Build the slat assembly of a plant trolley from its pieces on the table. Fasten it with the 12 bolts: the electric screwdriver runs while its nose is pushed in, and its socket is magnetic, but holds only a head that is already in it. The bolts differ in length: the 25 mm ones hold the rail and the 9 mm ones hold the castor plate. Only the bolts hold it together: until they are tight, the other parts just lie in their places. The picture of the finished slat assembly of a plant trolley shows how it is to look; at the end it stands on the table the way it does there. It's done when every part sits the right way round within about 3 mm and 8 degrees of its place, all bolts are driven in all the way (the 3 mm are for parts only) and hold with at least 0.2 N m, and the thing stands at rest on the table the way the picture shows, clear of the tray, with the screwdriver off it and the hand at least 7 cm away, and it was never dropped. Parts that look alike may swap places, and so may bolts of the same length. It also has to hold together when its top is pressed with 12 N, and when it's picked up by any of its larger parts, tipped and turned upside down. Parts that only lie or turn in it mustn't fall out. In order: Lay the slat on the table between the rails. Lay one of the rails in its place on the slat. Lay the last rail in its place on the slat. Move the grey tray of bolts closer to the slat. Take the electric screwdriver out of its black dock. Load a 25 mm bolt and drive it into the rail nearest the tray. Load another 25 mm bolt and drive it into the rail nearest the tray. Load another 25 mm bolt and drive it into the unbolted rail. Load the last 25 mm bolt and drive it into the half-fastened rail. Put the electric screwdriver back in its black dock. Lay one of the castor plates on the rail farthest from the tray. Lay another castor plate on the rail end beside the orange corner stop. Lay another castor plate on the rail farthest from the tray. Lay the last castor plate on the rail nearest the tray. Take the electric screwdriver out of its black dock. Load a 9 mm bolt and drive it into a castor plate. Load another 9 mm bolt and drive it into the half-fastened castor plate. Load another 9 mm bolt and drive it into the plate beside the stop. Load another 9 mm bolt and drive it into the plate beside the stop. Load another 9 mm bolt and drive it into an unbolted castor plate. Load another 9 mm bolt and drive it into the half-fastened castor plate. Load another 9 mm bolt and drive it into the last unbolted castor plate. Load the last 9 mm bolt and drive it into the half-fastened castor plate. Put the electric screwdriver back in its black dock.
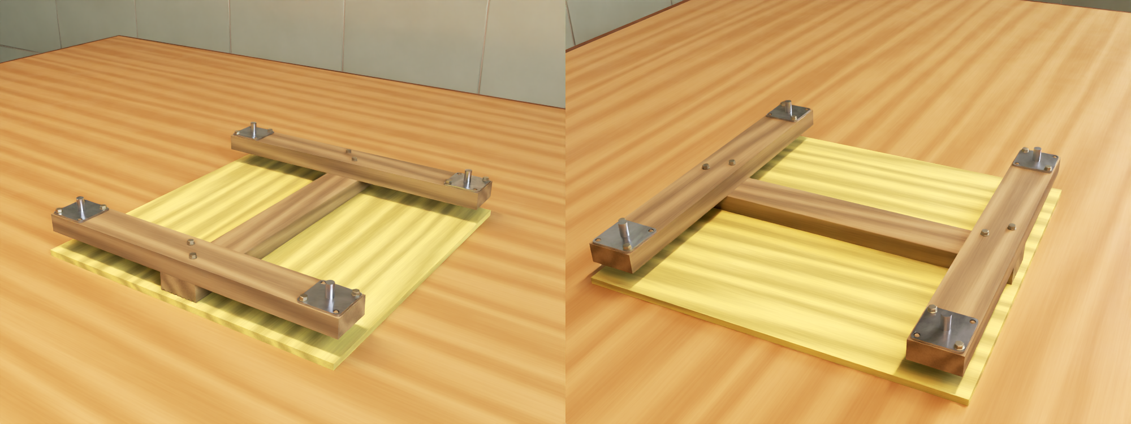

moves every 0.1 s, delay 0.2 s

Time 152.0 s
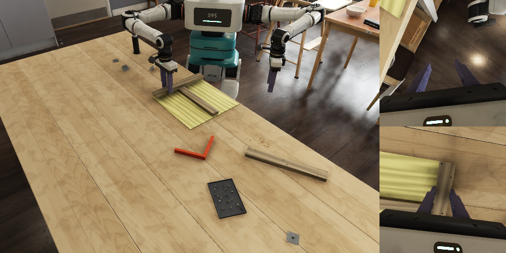C541 R471705558500600499438500579040e423636617 L602699556500600500518500598070e657626607

R502499501
hold
R501500501
R500500502
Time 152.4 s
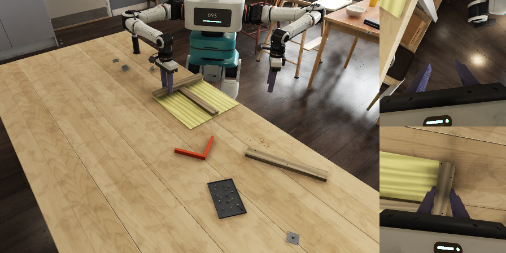C541 R471705558499600499438500579040e424636617 L602699556500600500518500598070e657626607

R499500501
hold
R500500499
hold
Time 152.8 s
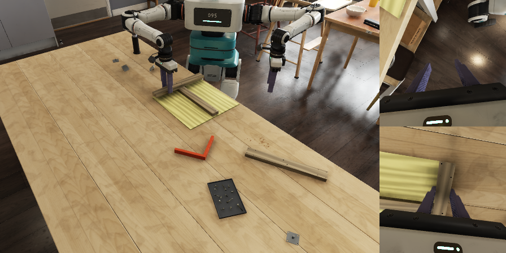C541 R471705558500600499438501579040e423636617 L602699556500600500518500598070e657626607

R501499499
hold
R501499500
hold
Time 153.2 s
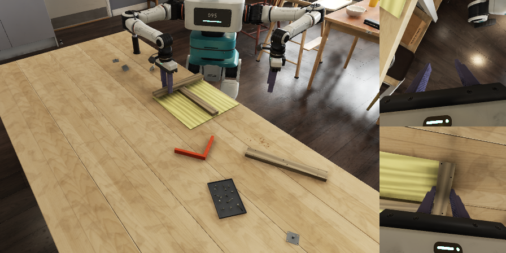C541 R471705558499600500438500579040e424636616 L602699556500600500518500598070e657626607

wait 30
R501500500500501500523
hold
R501500500500500499500
hold
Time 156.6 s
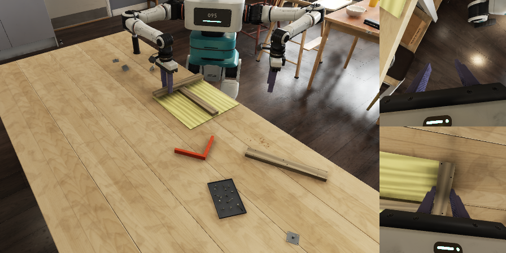C541 R471705558499600499438500579040e424636616 L602699556500600500518500598070e657626607

hold
hold
R499496500
R499485500
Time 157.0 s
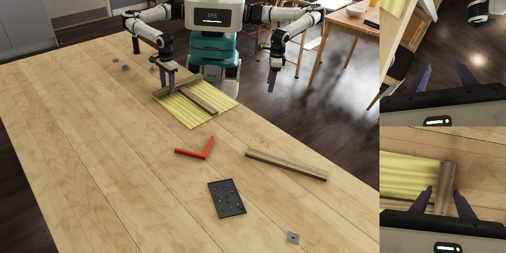C541 R472705558500600499438501579063e424636617 L602699556500600500518500598070e657626607

R499477500
R499475501
R500480501
R500490501e501492500
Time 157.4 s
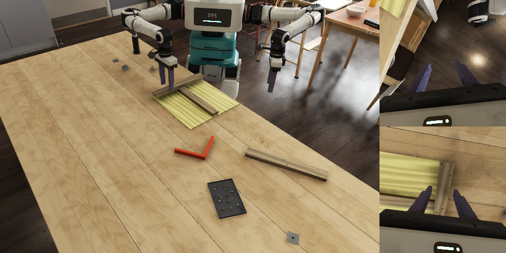C541 R471696558500600499438501579063e424632617 L602699556500600500518500598070e657626607

hold
hold
hold
hold
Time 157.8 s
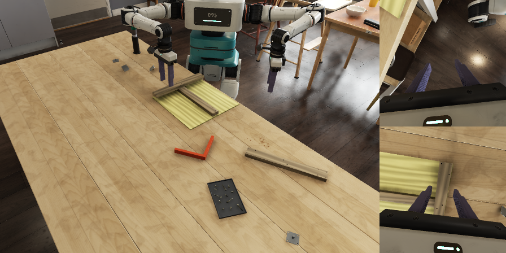C541 R471694558500600499438500579063e424630617 L602699556500600500518500598070e657625607

R502500499 L501500501 B500500505
R506500496500499500500 L506500503500499500500 B500500515
R512500493500497500500 L512500506500497500500 B500500526
R517500492500496500500 L516500510500496500500 B500500536
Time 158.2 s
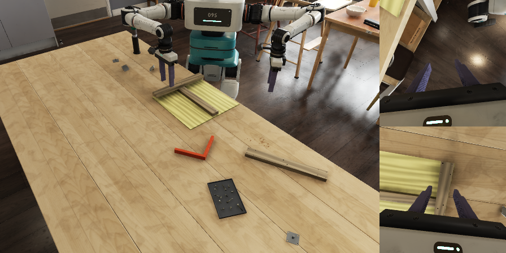C541 R475694556500600499436501577063e426630614 L606699558500600500515500599070e659626611

R518500492500496500500 L517500512500496500500 B500500545
R518500493499496501500 L516500512500496500500 B500500553
R517500495499496500500 L514500511500496500500 B500500560
R515499496500496500500 L512500511500496500500 B500500566
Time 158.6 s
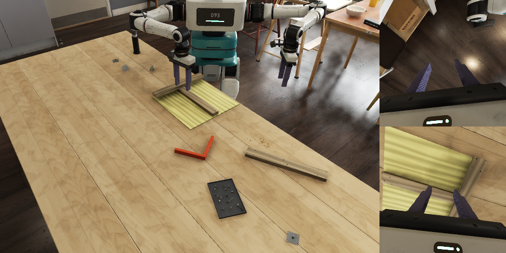C541 R499694546500600499422500563063e442630595 L627699573500600500495500600070e671629635

R514499497500497500500 L509500511501497500500 B500500571
R512500498499498500500 L508500509501497500500 B500500575
R509500499499498500500 L506500507500498500500 B500500577
R506500500 L503500506 B500500577
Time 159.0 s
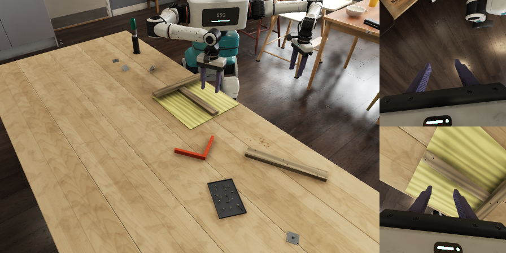C541 R535694541500600499409500540063e467630575 L651699600499600500469500595070e677632671

R504500500 L501500503 B500500576
R500500500 L500500500 B500500574
R497500499 L499500497 B500500570
R494500498500501500500 L498500494 B500500564
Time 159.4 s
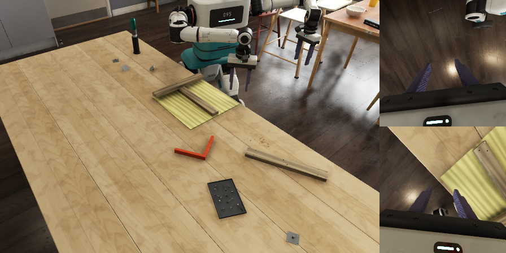C541 R564694543500600499402500519063e488630564 L665700627499600500449500586070e675633698

R491500497500502500500 L497500491500502500500 B500500558
R489500497500502499500 L497500489500503500500 B500500551
R487500496500503499500 L497500487501503500500 B500500542
R485500494500504500500 L497499484501503500500 B500500533
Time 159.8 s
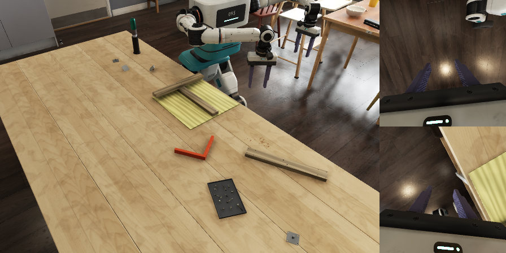C541 R588694550500600499400500500063e512630554 L671700651499600500434500575070e667632727

R483500492500504500500 L497499482500504500500 B500500523
R482500492500504500500 L497500481500504499500 B500500513
R481500492500504500500 L497500479500504499500 B502500504
R483500493501504500500 L497500481500504500500 B508500499
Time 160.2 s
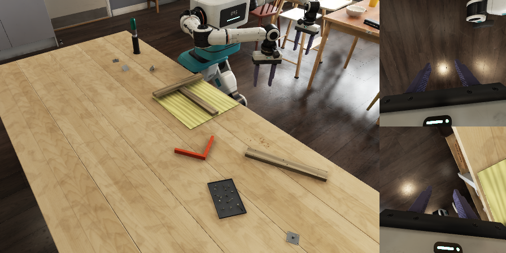C541 R591694551501600499400501498063e516631552 L672699655499600500432499573070e665629730

R488500495501503500500 L498500487500503500500e502493488 B518500499
R493501497 L499501492 B529500500
B538500500
R501501499500500501500 B546500499
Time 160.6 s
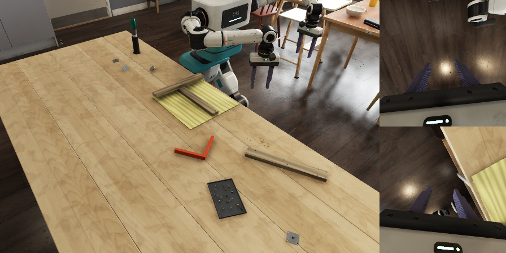C541 R589694543501600499400501503063e513631544 L675699642500600500436500577070e671626717

B553500499
B559500500
B563500500
R500500500 B565500499
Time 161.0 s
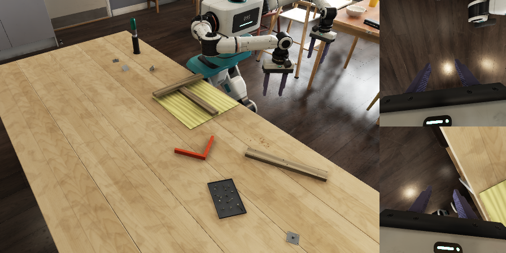C541 R601694528500600499400500504063e524631532 L687699626500600500436500577070e681626704

B565500499
B565500500
B563500500
B559500499
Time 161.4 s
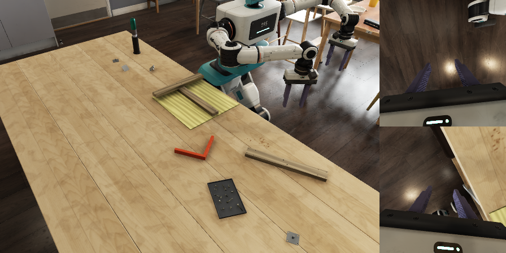C541 R620694505500600499400500504063e542631510 L706699604500600500436500577070e700626681

R499500500 B553500499
B547500500
B539500500
B530500499
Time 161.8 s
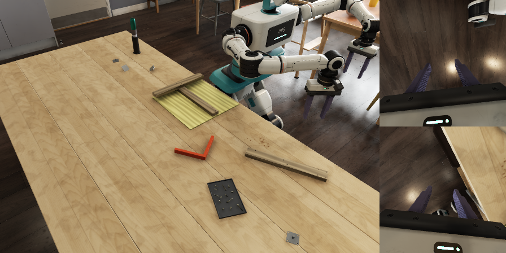C541 R636694485500600499400500504063e558631489 L722700584500600501436500577070e717626661

R500499501 B521500499
B511500500
B503500499
R498499500 L499499499499501500500 B499500495
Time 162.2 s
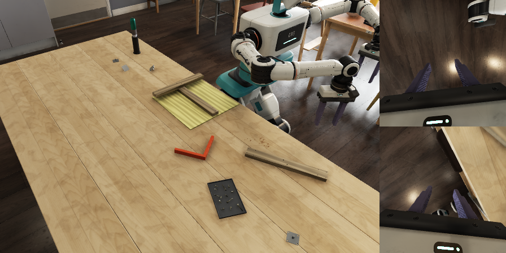C541 R643694476500600499400500504063e567631478 L730700574500600501436500577070e726626649

R494500498500502500500 L499499495 B499500489
R491500496500503500500 L498500491500502500500 B500500483
R489500496500502500500e488497500 L497500488500503500500 B501500477
R489500496500502500500 L496500488500503500500 B501500471
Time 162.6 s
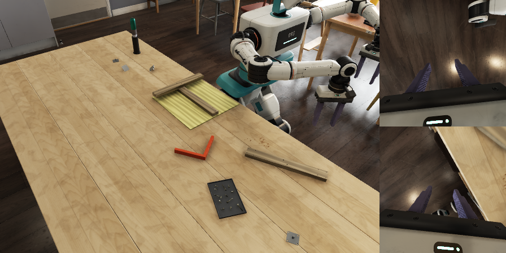C541 R639694475500600499400500508063e565631478 L729699570500600500439500579070e727625646

R489500497500503500500 L496500488500502500500e501494487 B501500465
R488500498500503500500 L496500488500502500500 B500500460
R488501498500502500500 L496500489500503500500 B500500455
R489501499500502500500 L496500490500503500500 B500500450
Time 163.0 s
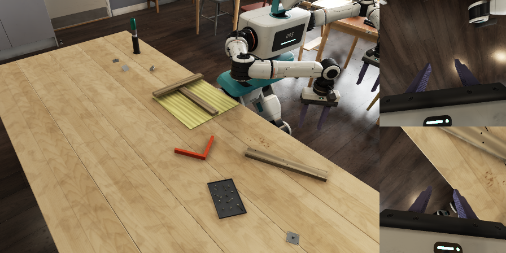C541 R618694470500600499403500524063e544630484 L722699549500600500452500588070e732623623

R490500499500502500500 L496500491500502500500 B500500446
R490499499500502500500 L495500492500502500500 B500500442
R491499500500502500500 L495500492499502500500 B500500437
R491500500500502500500 L495500492499502500500 B500500433
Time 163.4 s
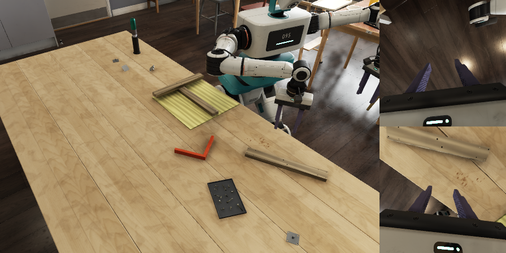C541 R591694468500600499409501542063e521631496 L709699525500600501471499596070e732622596

R491500501501502500500 L495500493500502500500 B500500430
R492500501501502500500 L495500494 B500500427
R494500502 L495500495500501500500 B500500425
R494500502500501500500 L495499496 B500500422
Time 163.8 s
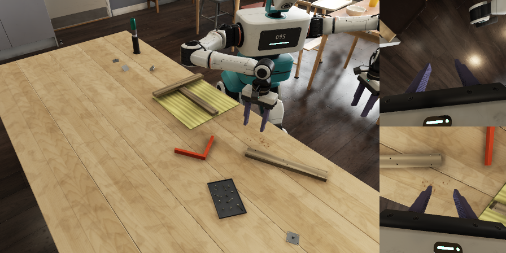C541 R559694474500600499423501563063e496631517 L687700500500600501495499600070e726622564

R495500502 L496499497499501500500 B500500420
R496500502500501500500 L496500498499502500500 B500500419
R497500502 L497500499 B500500418
R498500501500501501500 L497500499 B500500417
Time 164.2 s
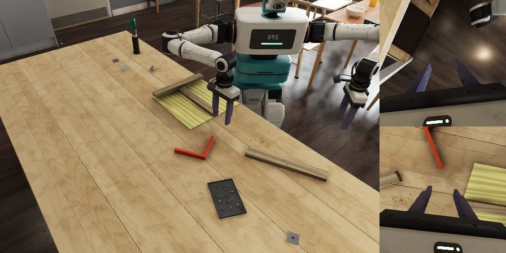C541 R530694486500600499439501579063e481631538 L661699483500600500518500598070e716622540

R498500501 L498500499 B500500417
B500500417
B500500417
B500500419
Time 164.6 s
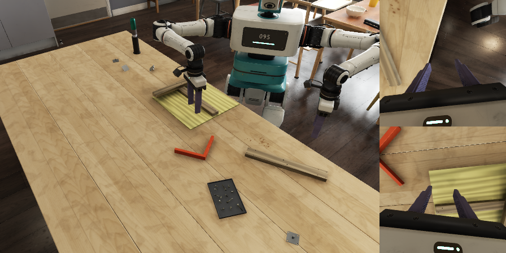C541 R502694508499600499462500593063e468631571 L627699470500600500544500590070e695622511

R501500499 L502500500 B500500421
R502500498 L503500500 B500500422
R502500497500499500500 L504500500500499500500 B500500424
R502500496 L504500500 B500500427
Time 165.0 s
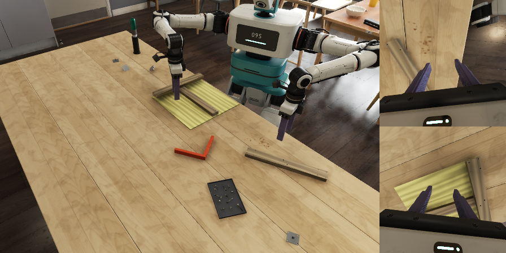C541 R482694535499600499487500599063e465631605 L594699467500600500565500576070e669622490

R503500495500499500500 L505500500500499500500 B500500430
R503500494500498500500 L506500499 B500500434
R502499494 L507500499500498500500 B500500438
R502499493500499500500 L507500498 B500500442
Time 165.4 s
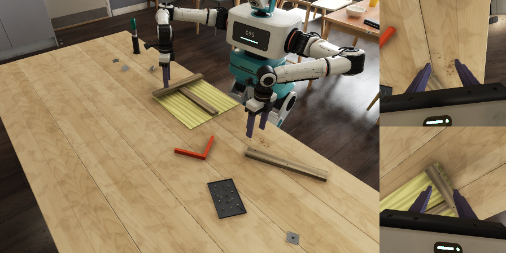C541 R470694561499600500507501600063e469631633 L566699471501600501579499561070e643622477

R502500492500498500500 L507500497500498501500 B500500446
R502500492 L508500497 B500500450
R502500491500498500500 L509500497500498500500 B500500455
R502500490500498500500 L509500497 B500500461
